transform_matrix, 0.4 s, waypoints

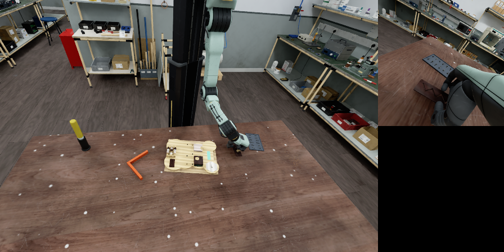R 453 -94 779, -12 10 -99, 61 79 0, 18, tips 22 30 129, 23 82 131, 8 53 80, -14 50 70. Base. Camera 687 -853 1592, -47 56 -68, 71 70 9
matrix: -0.782 0.612 -0.120 0.453 0.605 0.791 0.095 -0.094 0.153 0.002 -0.988 0.779; gripper: 0.018; thumb: 0.022 0.030 0.129; index: 0.023 0.082 0.131; middle: 0.008 0.053 0.080; ring: -0.014 0.050 0.070
base: 0.000 0.000 0.000

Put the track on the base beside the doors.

matrix: -0.677 0.728 -0.111 0.446 0.718 0.686 0.116 -0.108 0.161 -0.001 -0.987 0.822; gripper: 0.004; thumb: 0.023 0.032 0.128; index: 0.024 0.078 0.129
